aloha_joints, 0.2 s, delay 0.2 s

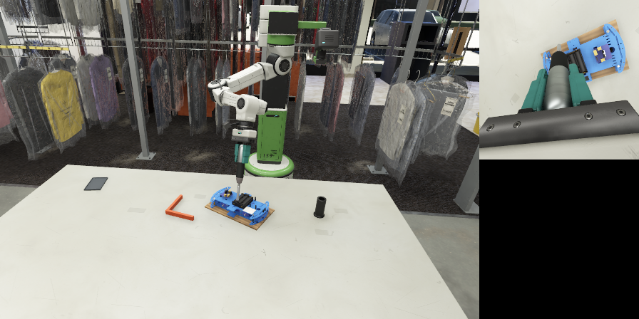R joints 62 73 -92 107 55 -79 -91, 917 -149 253, 39 -5 -92, -63 -74 -23, 32. Torso joints 498. Base. Camera 1980 -78 810, -88 -7 -46, -8 100 2
[1.091, 1.281, -1.606, 1.870, 0.960, -1.371, -1.596, 0.34, 0.498, 0.000, 0.000, 0.000]

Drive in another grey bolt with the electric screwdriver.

[1.072, 1.368, -1.559, 1.601, 1.248, -1.466, -1.813, 0.00, 0.498, 0.000, 0.000, 0.000]
